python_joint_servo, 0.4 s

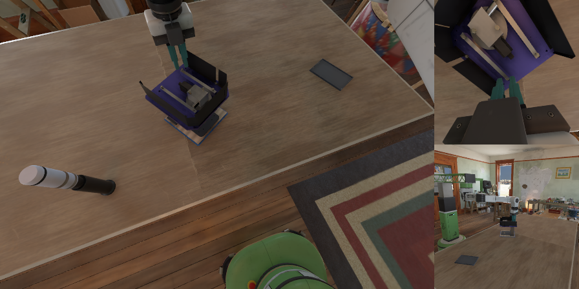R joints 26 94 -95 95 94 -85 -111, 889 143 177, -1 0 -100, 0 100 0, 15. Torso joints 368. Base. Head -20 68. Camera 495 176 503, 34 -13 -93, -34 -94 0
arm.servo_j([0.451, 1.637, -1.657, 1.666, 1.637, -1.485, -1.929])
arm.gripper.move(0.015)
torso.move(0.368)
base.move(0.000, 0.000, 0.000)
head.move(-0.350, 1.195)

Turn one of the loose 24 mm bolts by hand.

arm.servo_j([0.458, 1.620, -1.670, 1.684, 1.608, -1.468, -1.923])
head.move(-0.352, 1.194)
